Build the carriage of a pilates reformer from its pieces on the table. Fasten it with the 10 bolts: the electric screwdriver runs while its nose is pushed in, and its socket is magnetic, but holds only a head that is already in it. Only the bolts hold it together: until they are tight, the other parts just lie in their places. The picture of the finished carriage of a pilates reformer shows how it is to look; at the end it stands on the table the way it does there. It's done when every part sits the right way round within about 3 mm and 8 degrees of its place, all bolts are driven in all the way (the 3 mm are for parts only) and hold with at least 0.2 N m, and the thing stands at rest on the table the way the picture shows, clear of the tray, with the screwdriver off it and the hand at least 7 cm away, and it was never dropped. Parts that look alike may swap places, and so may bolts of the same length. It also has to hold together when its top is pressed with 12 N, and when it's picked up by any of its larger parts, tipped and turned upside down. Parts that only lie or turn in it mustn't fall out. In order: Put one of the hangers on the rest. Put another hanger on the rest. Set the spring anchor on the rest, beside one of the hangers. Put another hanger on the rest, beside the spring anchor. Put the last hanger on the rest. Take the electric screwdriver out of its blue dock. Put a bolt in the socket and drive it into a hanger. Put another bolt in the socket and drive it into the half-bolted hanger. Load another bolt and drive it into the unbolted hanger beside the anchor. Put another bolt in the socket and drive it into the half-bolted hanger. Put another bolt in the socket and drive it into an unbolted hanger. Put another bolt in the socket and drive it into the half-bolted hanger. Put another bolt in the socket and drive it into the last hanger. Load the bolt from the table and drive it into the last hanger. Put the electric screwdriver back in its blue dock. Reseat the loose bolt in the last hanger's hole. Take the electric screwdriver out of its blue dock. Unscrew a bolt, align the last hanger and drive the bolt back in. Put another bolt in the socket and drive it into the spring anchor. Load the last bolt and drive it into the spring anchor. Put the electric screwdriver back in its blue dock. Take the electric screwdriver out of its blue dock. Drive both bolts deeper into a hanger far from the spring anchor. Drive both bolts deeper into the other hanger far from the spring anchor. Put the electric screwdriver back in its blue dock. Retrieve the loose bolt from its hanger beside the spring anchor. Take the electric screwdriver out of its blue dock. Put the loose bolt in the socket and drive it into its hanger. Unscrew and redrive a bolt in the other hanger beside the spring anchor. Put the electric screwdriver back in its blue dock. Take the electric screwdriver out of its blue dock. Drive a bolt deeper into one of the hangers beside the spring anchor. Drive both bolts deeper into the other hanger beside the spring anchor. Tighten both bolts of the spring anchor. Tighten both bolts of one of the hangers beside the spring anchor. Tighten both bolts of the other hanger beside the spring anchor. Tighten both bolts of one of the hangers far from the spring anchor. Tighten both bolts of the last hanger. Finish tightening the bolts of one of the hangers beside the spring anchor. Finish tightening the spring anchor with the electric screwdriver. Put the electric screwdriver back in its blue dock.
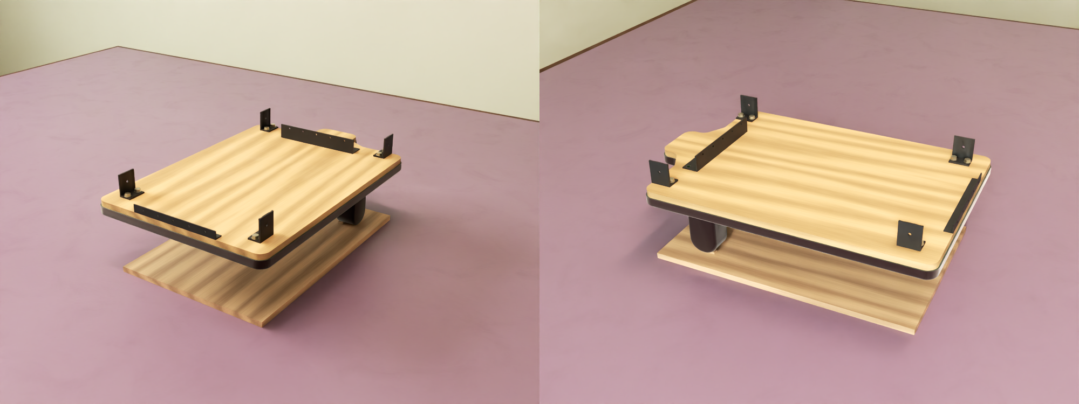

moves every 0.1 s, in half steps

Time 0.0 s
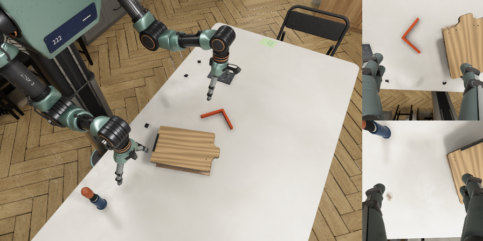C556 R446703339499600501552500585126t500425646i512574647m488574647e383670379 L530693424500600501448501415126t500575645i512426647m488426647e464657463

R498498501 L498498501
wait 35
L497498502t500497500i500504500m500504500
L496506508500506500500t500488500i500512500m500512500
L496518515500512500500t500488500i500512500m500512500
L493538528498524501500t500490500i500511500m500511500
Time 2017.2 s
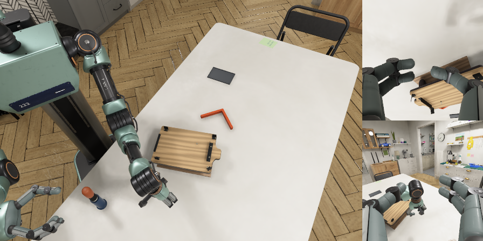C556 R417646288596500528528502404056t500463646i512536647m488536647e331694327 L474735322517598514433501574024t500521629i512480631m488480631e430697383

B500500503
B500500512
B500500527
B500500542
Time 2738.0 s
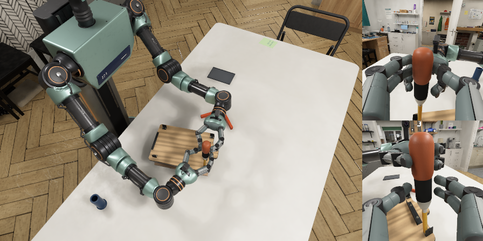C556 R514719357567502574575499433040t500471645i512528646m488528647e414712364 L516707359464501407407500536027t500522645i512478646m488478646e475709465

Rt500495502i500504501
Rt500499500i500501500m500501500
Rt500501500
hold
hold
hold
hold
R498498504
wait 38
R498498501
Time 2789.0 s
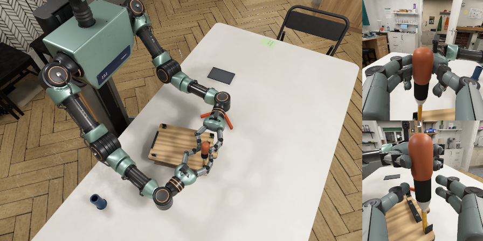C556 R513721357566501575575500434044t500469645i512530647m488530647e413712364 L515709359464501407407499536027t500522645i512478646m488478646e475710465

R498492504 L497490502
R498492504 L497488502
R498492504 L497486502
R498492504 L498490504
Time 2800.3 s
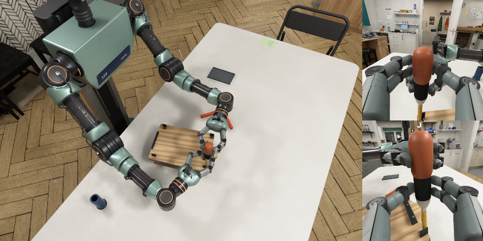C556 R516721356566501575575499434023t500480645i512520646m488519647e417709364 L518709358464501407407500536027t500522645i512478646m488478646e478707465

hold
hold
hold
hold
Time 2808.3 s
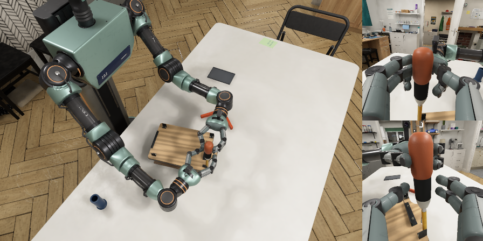C556 R516719356565501576576499435044t500469645i512530646m488530647e418708363 L518707358465501406406500535027t500522645i512478646m488478646e477707465

L498494504
L498496504
hold
hold
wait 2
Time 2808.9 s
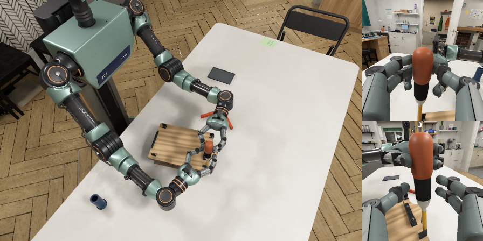C556 R516719356566501575575499434044t500469645i512530646m488530647e417709363 L518707358465501406406500535027t500522645i512478646m488478646e477707465

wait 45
Li500527489
hold
hold
R495496504 L495496504
R489498506 L489498506
R483498507502500499500 L483500507
R482500509503500500500 L479500508
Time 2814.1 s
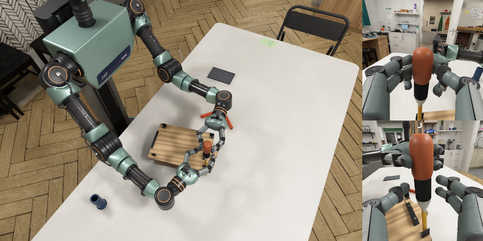C556 R514719357566500575575499434044t500469645i512530646m488530647e415711364 L516707359465501406406499535027t500522645i512478646m488478646e476709465

R483500507 L482498506
R489502506 L488500504
R495500504
R500502503 L498502501
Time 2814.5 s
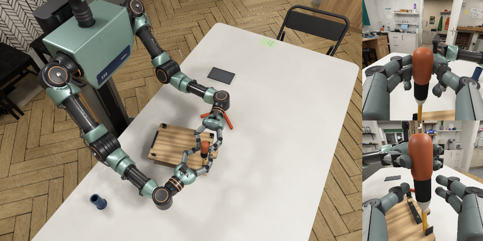C556 R512719357566500575575500434044t500469645i512530646m488530647e413713364 L514708359465501406406500535027t500522645i512478646m488478646e474711465

R500502503 L500502503
R498502504 L500502503
R497502502t500504500i500495500m500494499 L498500504
L497500502
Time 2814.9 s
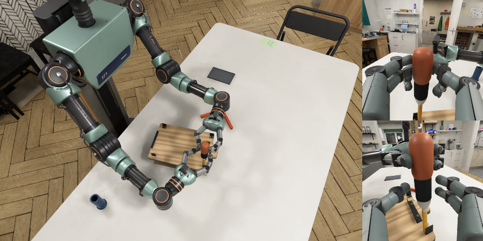C556 R512721357566500575575500434040t500471645i512528646m488527647e413712364 L514709359465501406406500535027t500522645i512478646m488478646e474710465

Rt500504500m500495500
R500498503t500504500i500496500m500496500
Rt500504500i500496500m500496500
Rt500504500i500496500m500495500
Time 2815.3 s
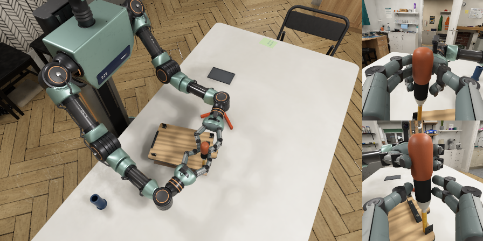C556 R513721357566500575575500434030t500476645i512523646m488522646e413712364 L514709359465501406406500535027t500522645i512478646m488478646e474711465

Rt500504500i500496500m500495500
Rt500504500i500496500m500501500
Rt500499500i500495500m500501500
Rt500509497i500493498m500491497
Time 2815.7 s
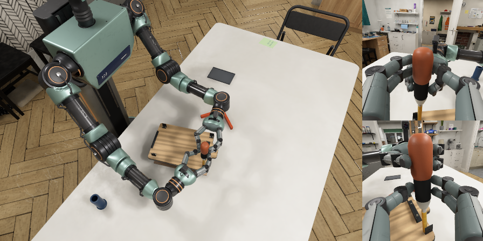C556 R513721357566500575575500434027t500477645i512521647m488522647e413712364 L514709359465501406406500535027t500522645i512478646m488478646e474711465

Rt500522491i500483494m500481494
Rt500533483i500475489m500473489
Ri500475489
Rt500532483i500474489m500473489
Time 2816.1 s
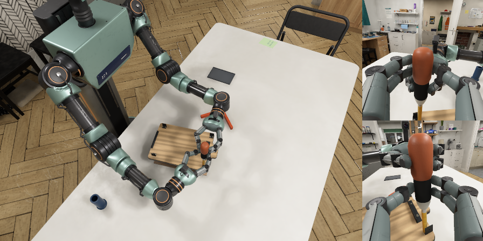C556 R513721357566500575575500434023t500480644i512520646m488520646e413712364 L514709359465501406406500535027t500522645i512478646m488478646e474711465

hold
hold
hold
Ri500474488
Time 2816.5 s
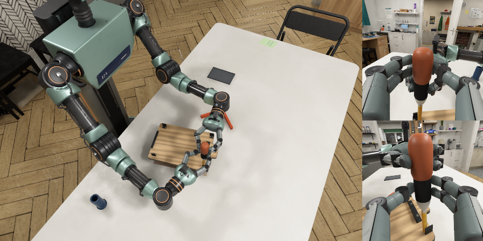C556 R513721357566500575575500434023t500480644i512520646m488519646e413712364 L514709359465501406406500535027t500522645i512478646m488478646e474711465

L498496504500502500500
hold
hold
hold
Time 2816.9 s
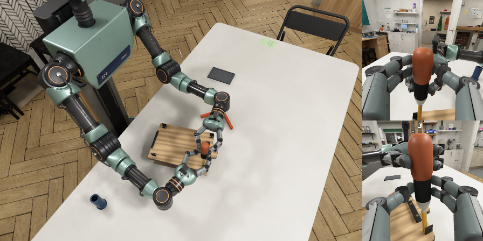C556 R513721357566500575575500434023t500480644i512519646m488519646e413712364 L514709359464501407407499536027t500522645i512478646m488478646e474710465

hold
hold
hold
hold
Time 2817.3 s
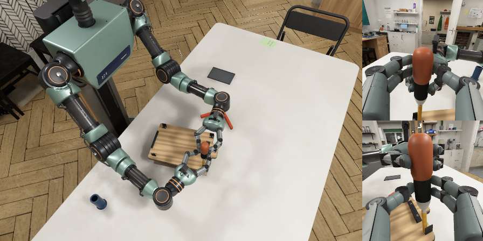C556 R513721357566500575575500434023t500480644i512519646m488519646e413712364 L514709359464501407407499536027t500522645i512478646m488478646e474710465

hold
hold
hold
hold
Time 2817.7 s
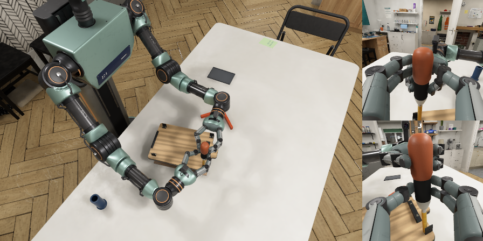C556 R513721357566500575575500434023t500480644i512519646m488519646e413712364 L514709359464501407407499536027t500522645i512478646m488478646e474710465

hold
Rt500531484
hold
hold
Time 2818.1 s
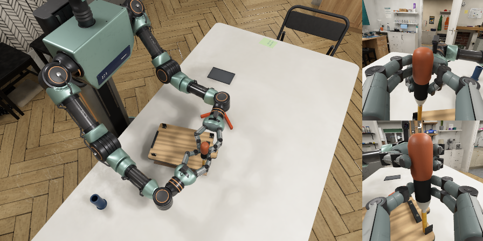C556 R513721357566500575575500434023t500480644i512519646m488519646e413712364 L514709359464501407407499536027t500522645i512478646m488478646e474710465

hold
hold
hold
hold
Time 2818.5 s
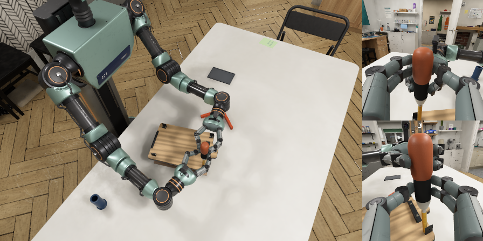C556 R513721357566500575575500434023t500480644i512519646m488519646e413712364 L514709359464501407407499536027t500522645i512478646m488478646e474710465

hold
hold
hold
hold
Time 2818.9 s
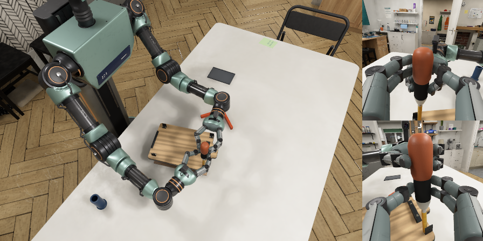C556 R513721357566500575575500434023t500480644i512519646m488519646e413712364 L514709359464501407407499536027t500522645i512478646m488478646e474710465

hold
hold
hold
hold
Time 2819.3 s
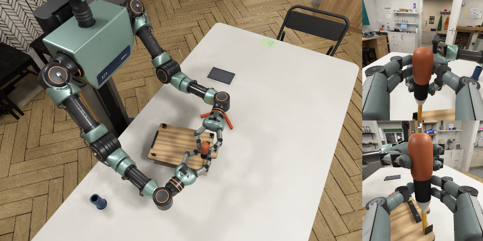C556 R513721357566500575575500434023t500480644i512519646m488519646e413712364 L514709359464501407407499536027t500522645i512478646m488478646e474710465

hold
hold
hold
hold
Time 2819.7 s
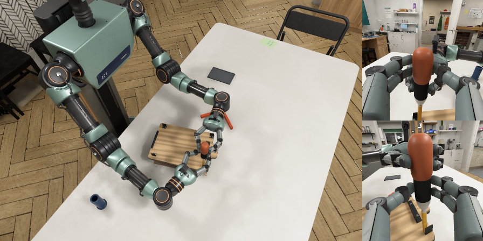C556 R513721357566500575575500434023t500480644i512519646m488519646e413712364 L514709359464501407407499536027t500522645i512478646m488478646e474710465

hold
hold
hold
hold
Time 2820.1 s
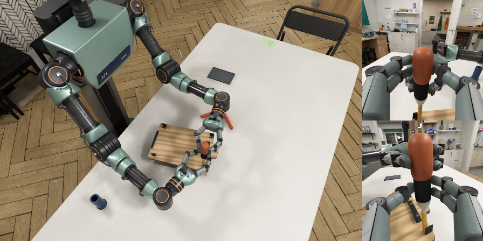C556 R513721357566500575575500434023t500480644i512519646m488519646e413712364 L514709359464501407407499536027t500522645i512478646m488478646e474710465

hold
hold
hold
Lt500467483
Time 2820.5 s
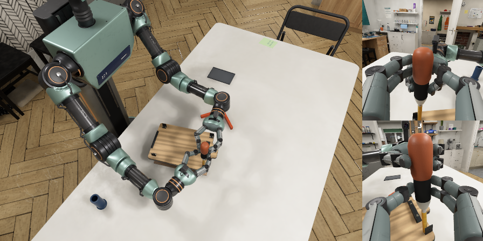C556 R513721357566500575575500434023t500480644i512519646m488519646e413712364 L514709359464501407407499536027t500522645i512478646m488478646e474710465

hold
hold
hold
hold
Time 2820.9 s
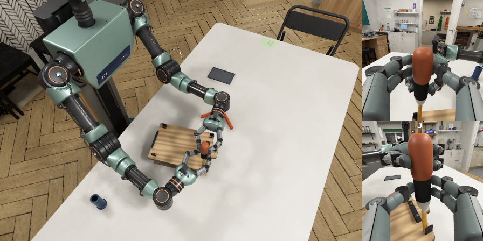C556 R513721357566500575575500434023t500480644i512519646m488519646e413712364 L514709359464501407407499536027t500522645i512478646m488478646e474710465

hold
hold
hold
hold
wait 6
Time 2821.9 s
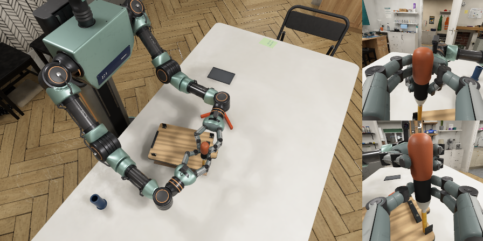C556 R513721357566500575575500434023t500480644i512519646m488519646e413712364 L514709359464501407407499536027t500522645i512478646m488478646e474710465

R497500502 L498500504
R498506504 L498504504
R498510504 L498510504
R498512504 L498512504
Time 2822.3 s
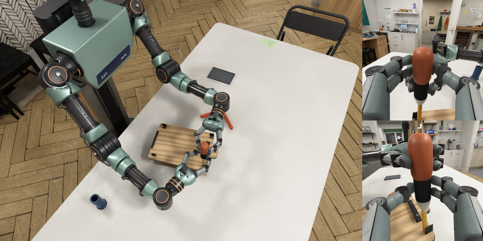C556 R512722357566500575575500434023t500480644i512519646m488519646e413712364 L514710359464501407407500536027t500522645i512478646m488478646e474710465

R498510504 L500510503
hold
L500504503500500500500
hold
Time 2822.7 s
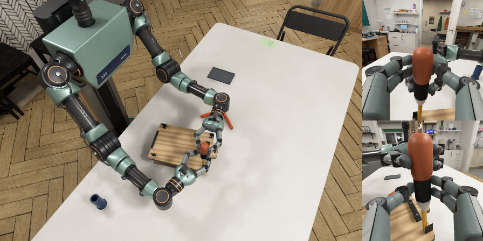C556 R512722357566500575575499434023t500480644i512520646m488519646e414712364 L514711359464501407407500536028t500522645i512478646m488478646e474710465

R498504501
Ri500473488m500473488
Rt500530485
Ri500473487
